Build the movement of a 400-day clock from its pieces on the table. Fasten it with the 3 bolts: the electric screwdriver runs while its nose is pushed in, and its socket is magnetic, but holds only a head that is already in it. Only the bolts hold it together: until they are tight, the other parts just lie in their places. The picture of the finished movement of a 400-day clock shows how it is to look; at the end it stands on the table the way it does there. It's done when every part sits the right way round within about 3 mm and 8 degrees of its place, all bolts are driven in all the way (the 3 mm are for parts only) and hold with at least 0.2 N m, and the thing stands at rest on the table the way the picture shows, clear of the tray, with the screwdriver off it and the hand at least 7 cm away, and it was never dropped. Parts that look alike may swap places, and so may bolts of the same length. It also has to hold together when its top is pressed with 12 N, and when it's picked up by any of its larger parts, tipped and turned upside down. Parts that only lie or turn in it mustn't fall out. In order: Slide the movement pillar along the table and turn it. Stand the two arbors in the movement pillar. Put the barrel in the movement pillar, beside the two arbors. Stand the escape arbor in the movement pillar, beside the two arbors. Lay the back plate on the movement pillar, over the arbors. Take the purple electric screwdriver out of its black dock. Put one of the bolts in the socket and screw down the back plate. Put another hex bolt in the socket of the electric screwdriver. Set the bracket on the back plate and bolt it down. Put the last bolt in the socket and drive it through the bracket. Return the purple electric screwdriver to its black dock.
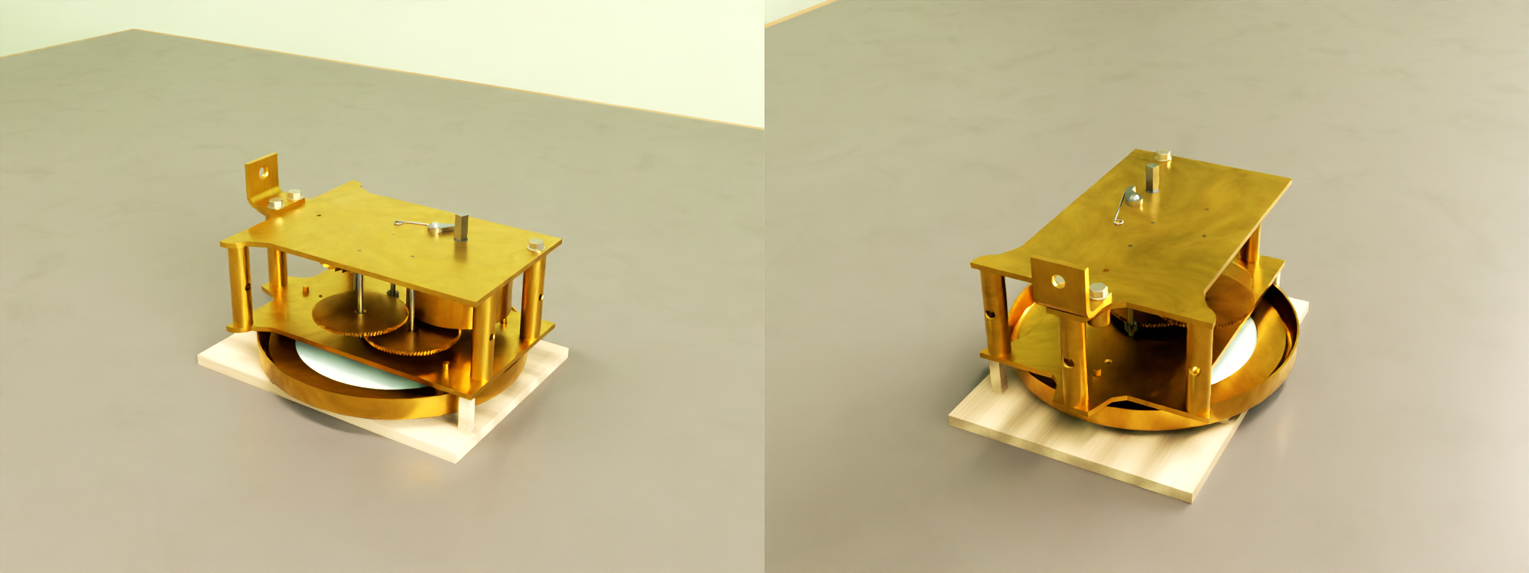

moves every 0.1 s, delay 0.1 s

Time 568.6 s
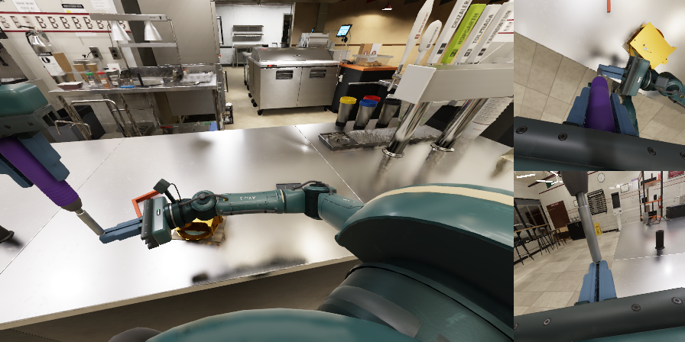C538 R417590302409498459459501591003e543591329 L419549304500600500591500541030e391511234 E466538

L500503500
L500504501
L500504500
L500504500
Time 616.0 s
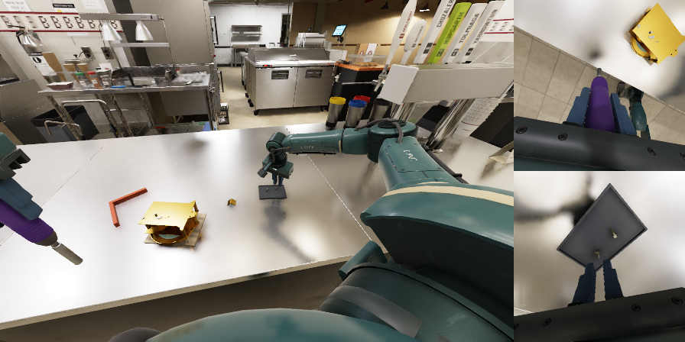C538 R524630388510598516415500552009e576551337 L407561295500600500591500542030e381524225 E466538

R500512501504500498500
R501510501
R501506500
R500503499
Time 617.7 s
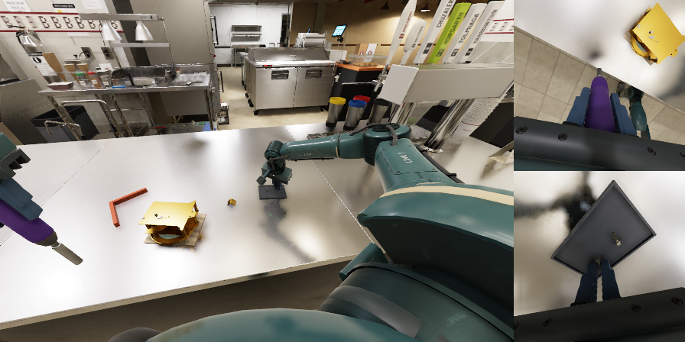C538 R524635389513597521415500552007e575553338 L407561295500600500591500542030e381524225 E466538

R499503500
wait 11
R500502500
R501501500
R501500499
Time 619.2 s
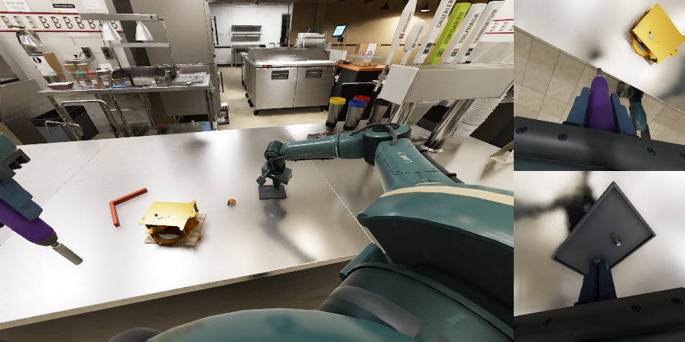C538 R524635389513597521415500552003e575553338 L407561295500600500591500542030e381524225 E466538

R501500497
R501500497
R501500497
hold
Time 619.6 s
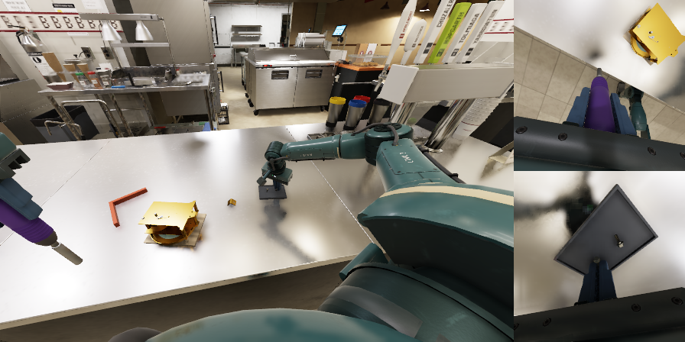C538 R524635388513597520415500552003e576553337 L407561295500600500591500542030e381524225 E466538

hold
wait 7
R500500500500500500514
R500500500500500500507
hold
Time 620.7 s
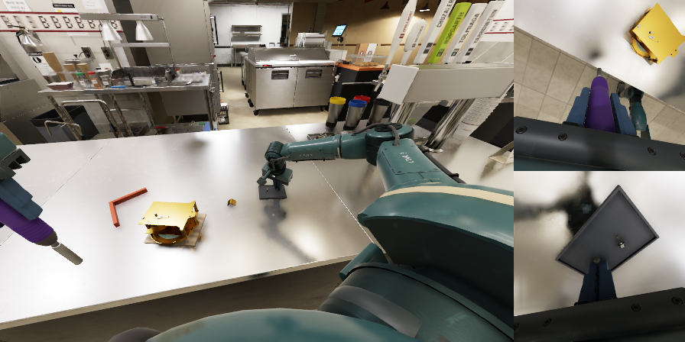C538 R524635387513597520415500552003e576553337 L407561295500600500591500542030e381524225 E466538

hold
hold
R500500500499500501500
R500500500496500502500
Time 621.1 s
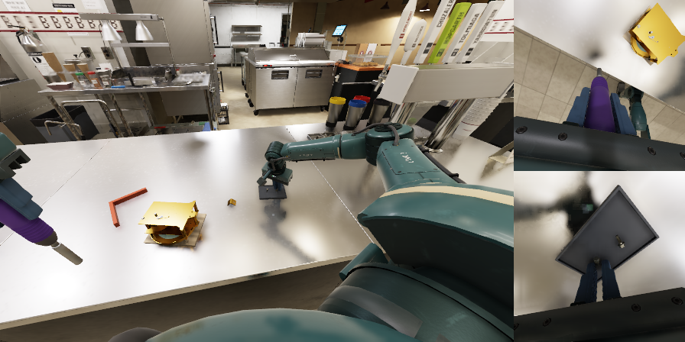C538 R524635387513597520415500552009e576553337 L407561295500600500591500542030e381524225 E466538

R501501500492500505500
R500502500488500507500
R500502500488500507500
R499503500489499507500
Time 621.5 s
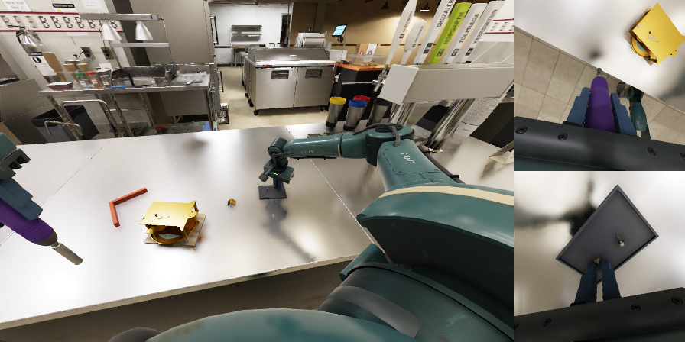C538 R524635387506599509415500552009e576554337 L407561295500600500591500542030e381524225 E466538

R500503499493500505500
R501503499497500502500
hold
hold
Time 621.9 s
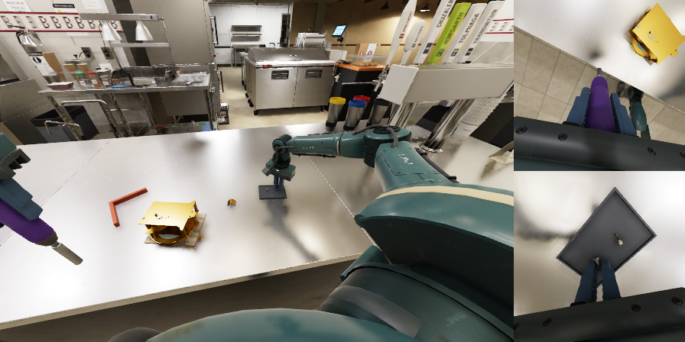C538 R524636387499600498415500552009e575555337 L407561295500600500591500542030e381524225 E466538

hold
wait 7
R501503500500500499491
hold
R500503500500500500500
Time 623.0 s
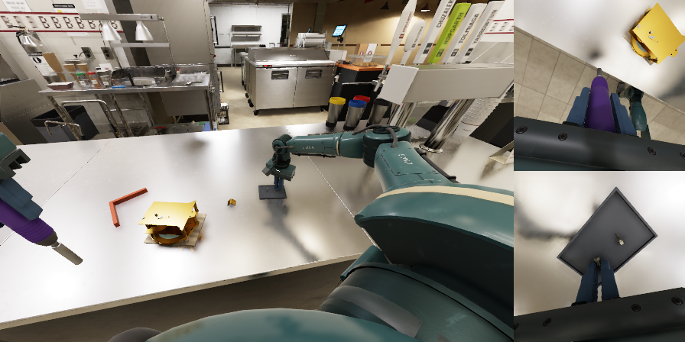C538 R525636387499600498414500552003e575555338 L407561295500600500591500542030e381524225 E466538

hold
hold
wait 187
R500502500 L502497500
R499500500 L505493500
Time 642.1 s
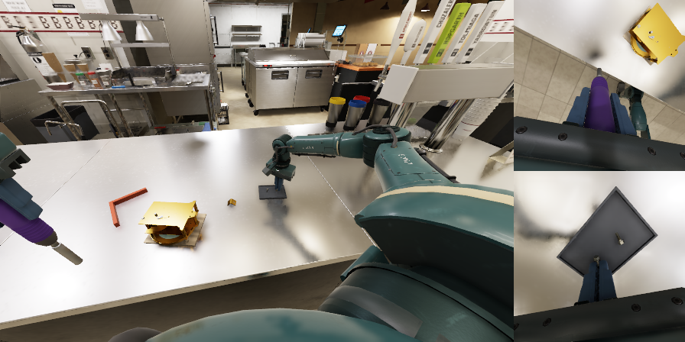C538 R524636387499600498414500552003e575555337 L407561295500600500591500542030e381524225 E466538

R498495499 L511484501e505488504
R496489497499501501500 L517474501e510477505
R492485492498502504500 L524466501e514471507
R484484485497503507500 L529462502e518467507
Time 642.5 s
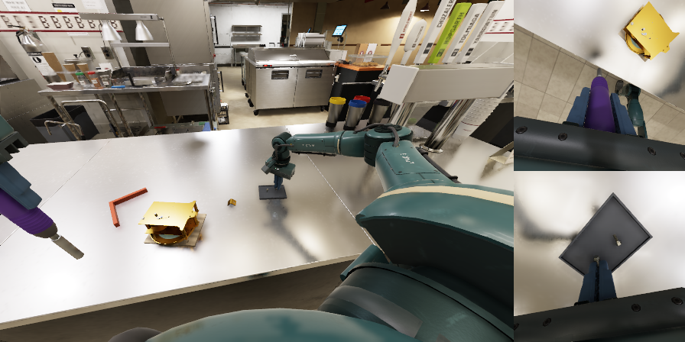C538 R523633386498600497415500553003e576554337 L413553295500600500591500542030e383519226 E466538

R475485477495504510500 L527466502
R468487470493505512500 L522475501
R463488466492506514500 L513488500500501500500
R461487465492506515500 L506500500
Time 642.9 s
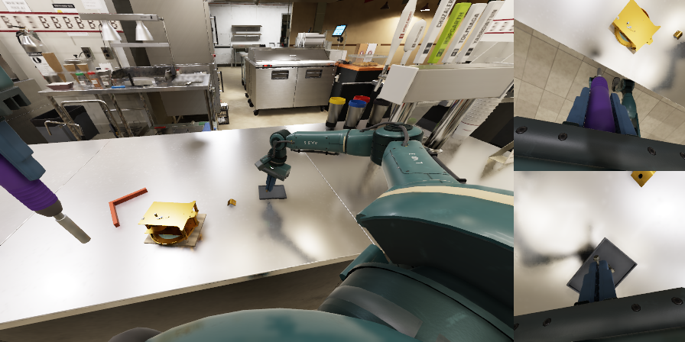C538 R511627375482598490419491559003e579553336 L423540296500600500591500542030e390508230 E466538

R461486464491506515500e504499498 L502507500e499500498
R462486465491506515500 L500509500
R463486466490506514500 L500506500
R462486466490506514500 L500503500
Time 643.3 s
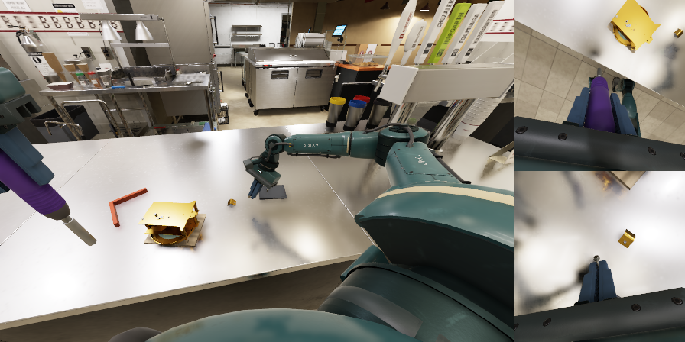C538 R494621360460589480428482567003e581553335 L424544295500600500591500541030e390508230 E466538

R460486465490506515500
R461485466490505514500
R461484466489505514500
R461485466489505514500e491507503
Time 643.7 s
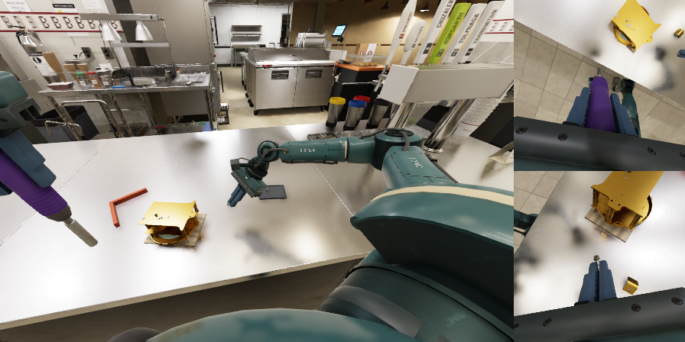C538 R477614345440575472438480576003e580556335 L424544296500600500591500541030e390509230 E466538

R461485465489504514500
R463486465488504514500
R464485466488504514500
R464484466488504513500
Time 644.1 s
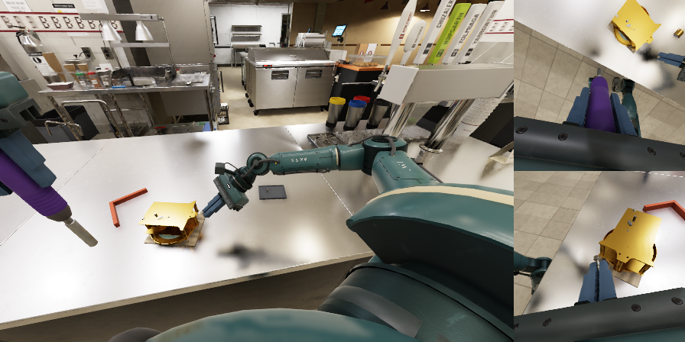C538 R460608329425555465448482583003e575560336 L424544296500600500591500541030e390509230 E466538

R464484465488503513500
R464485465488503513500e478520502
R463485466488502514500
R464484467488502513500
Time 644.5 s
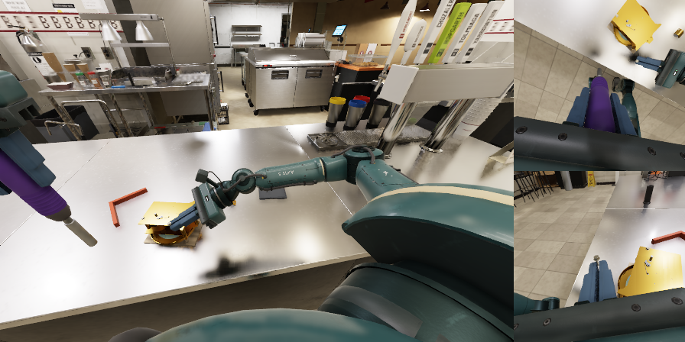C538 R444600314414533460455489588003e567568337 L424544295500600500591500541030e390508230 E466538

R465484468487502513500
R466486469488501513500
R470488473489501511500
R476489479491501509500
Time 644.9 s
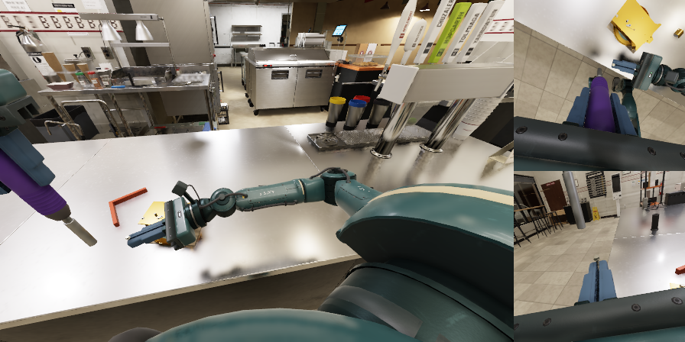C538 R429594300410508458458497591003e555582334 L424544296500600500591500541030e390508230 E466538

R485492486495501506500
R492495493497501503500
R497498497
hold
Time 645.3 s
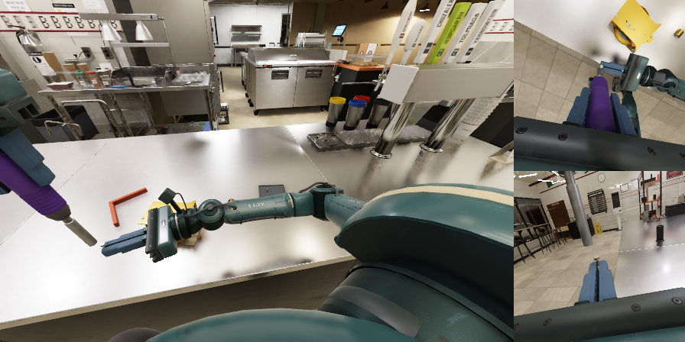C538 R423591295409498459459501591003e548591329 L424544296500600500591500541030e390509230 E466538

hold
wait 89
R500500499500500500509
hold
hold
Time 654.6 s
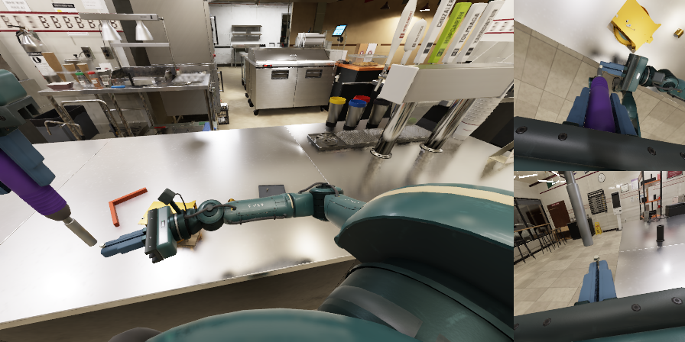C538 R423591295409498459459501591003e548592329 L424544296500600500591500541030e390509230 E466538

R500499500500500500509
hold
hold
R500501500500500500509
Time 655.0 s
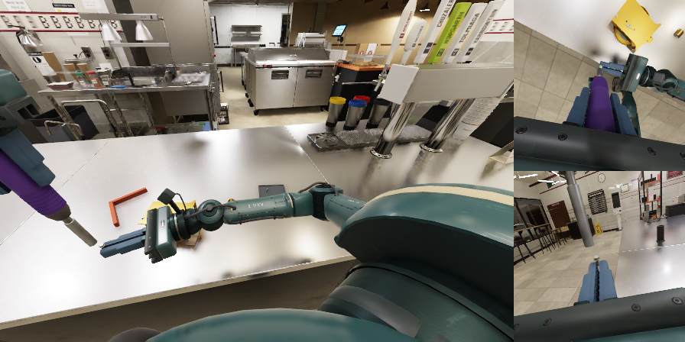C538 R423591295409498459459501591003e548591329 L424544296500600500591500541030e390509230 E466538

hold
R500500500
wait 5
L502503503
L504508507
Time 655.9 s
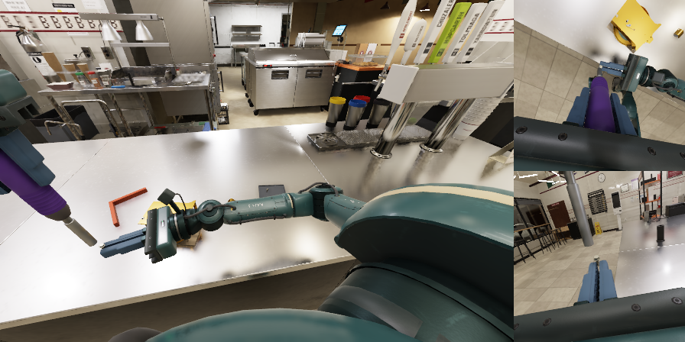C538 R423591295409498459459501591004e548592329 L424544296500600500591500541030e390509230 E466538

L503509506
L501506502
L500506499
L500508500
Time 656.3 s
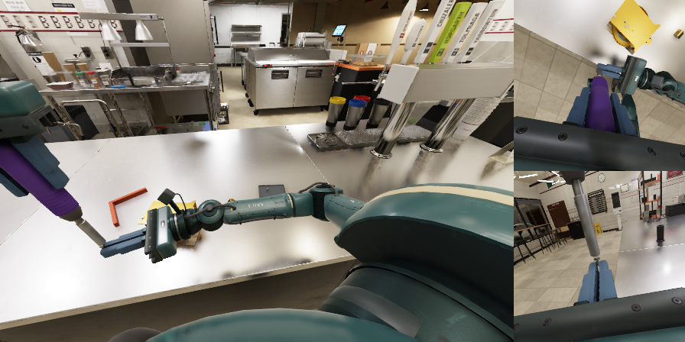C538 R423591295409498459459501591004e548592329 L425547298500600500591500541030e390510232 E466538

L500507500
R500498500500500501509 L500505500
hold
hold
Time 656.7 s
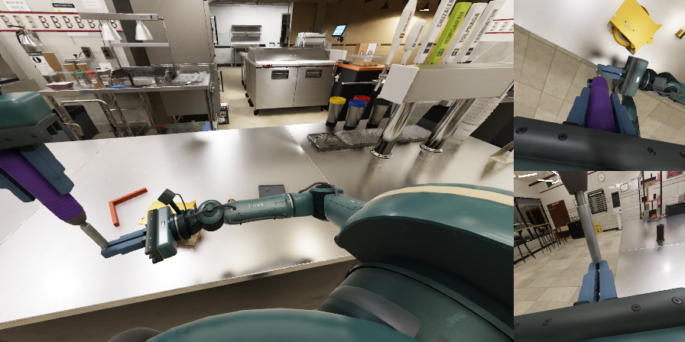C538 R423591295409498459459501591004e548592329 L425550298500600500591500541030e389511232 E466538

L499502500
hold
L500500500
L500497500
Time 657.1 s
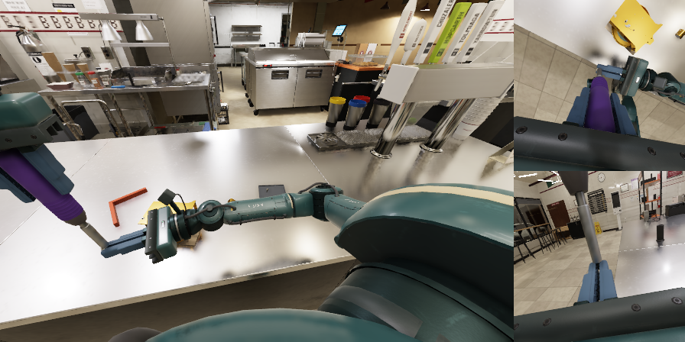C538 R423591295409498459459501591004e548592329 L425550298500600500591500541030e389511232 E466538

L499495499
L497495498
L497496498
hold
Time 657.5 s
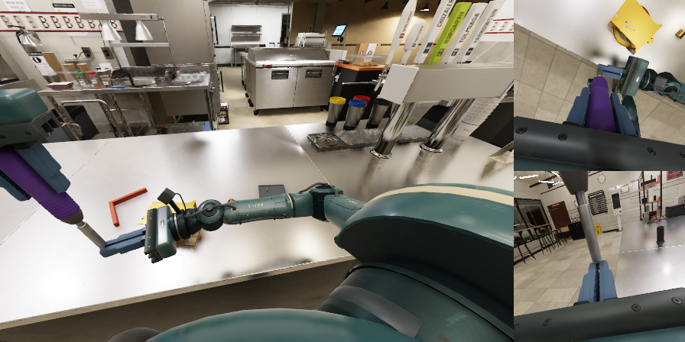C538 R423590295409497459459500591004e548592328 L425549297500600500591500541030e389511232 E466538

hold
hold
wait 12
R500500500500500500490
hold
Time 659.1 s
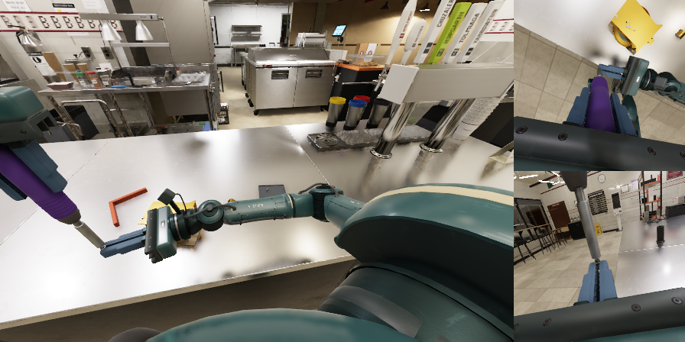C538 R423591295409498459459501591004e548592328 L424548297500600500591500541030e389510231 E466538

L500501500
L501502500
L501503500
L500503500
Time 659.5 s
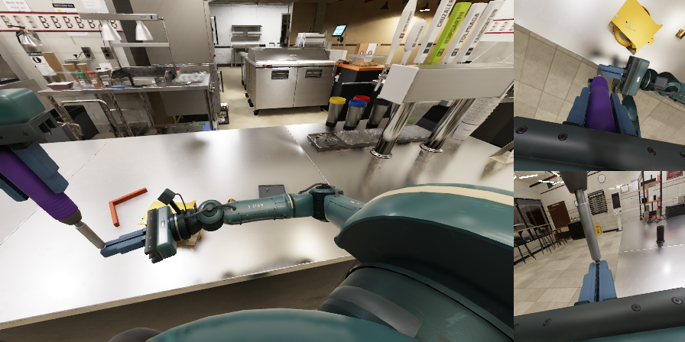C538 R423591295409498459459501591003e548592328 L424549297500600500591500541030e389511231 E466538

L499503500
L499504500
L500504500
L500505500
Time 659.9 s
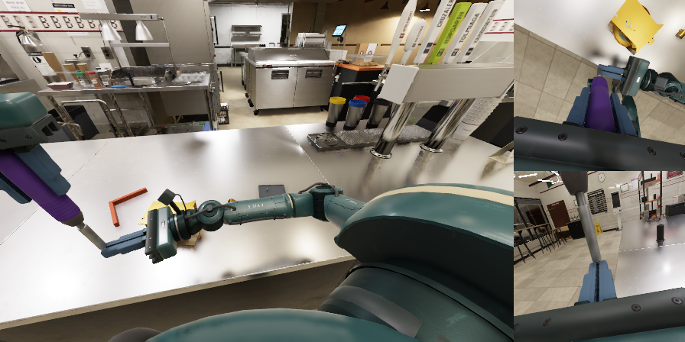C538 R423591295409498459459501591003e548592329 L424550297500600500591500541030e389511231 E466538

hold
L500504499
hold
hold
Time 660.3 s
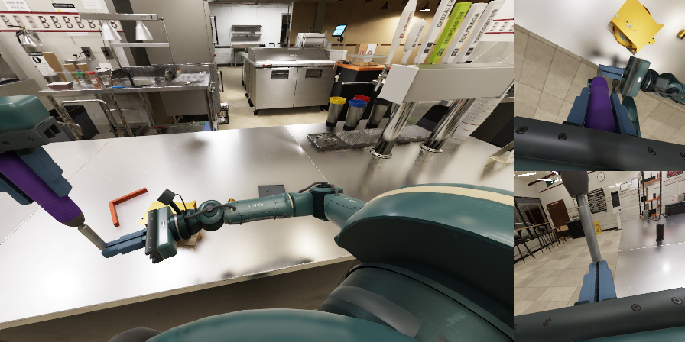C538 R423592295409499459459501591003e548591329 L424551297500600500591500541030e388512231 E466538

L500502500500500500500
L500499500
L500496501
hold
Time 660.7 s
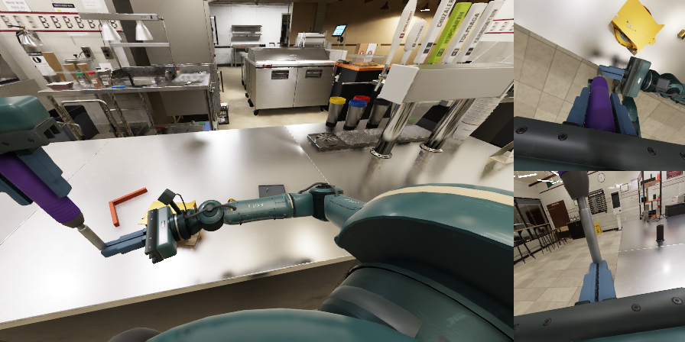C538 R423591295409498459459501591002e548592329 L424550297500600500591500542030e388512231 E466538

L501499500
hold
hold
hold
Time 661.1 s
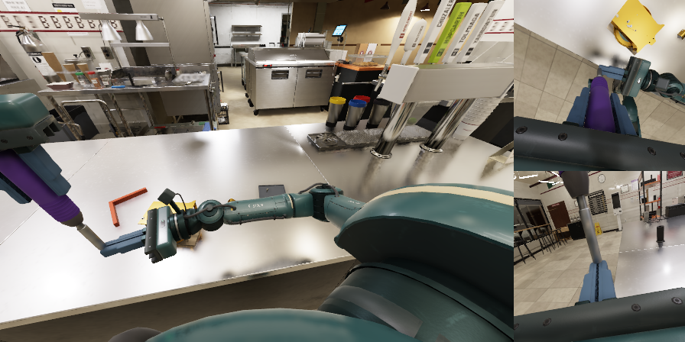C538 R423591295409498459459501591002e548592328 L424550297499600500591501541030e389511232 E466538

hold
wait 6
R500500500500500500515
R500500500500500500506
L500498500
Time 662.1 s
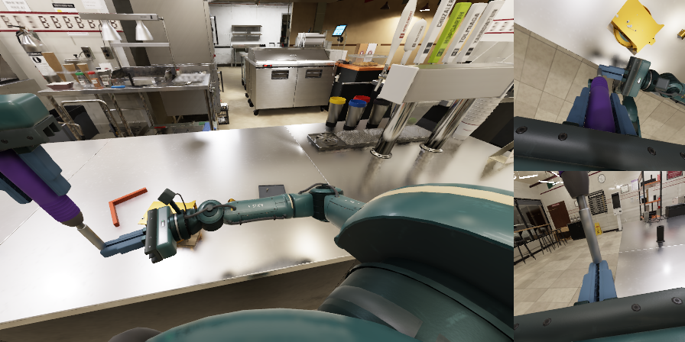C538 R423591295409498459459501591006e548592328 L424550297499600500591501541030e389511232 E466538

hold
hold
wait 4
L500497500
L500495499
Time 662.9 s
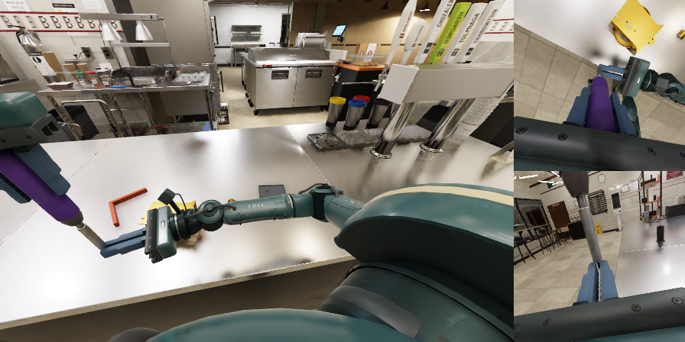C538 R423591295409498459459501591005e548592328 L424550297499600500591501541030e389511231 E466538

L500491499
L500488500
L500488500
L501490500
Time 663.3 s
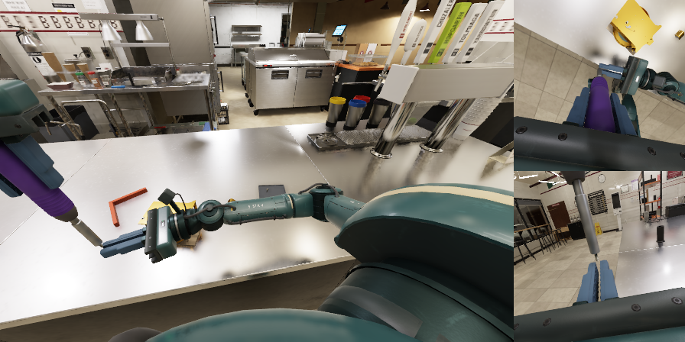C538 R423591295409498459459501591005e548592328 L424546297499600500591501541030e389510231 E466538

L501493500
L500496500
hold
L500499500
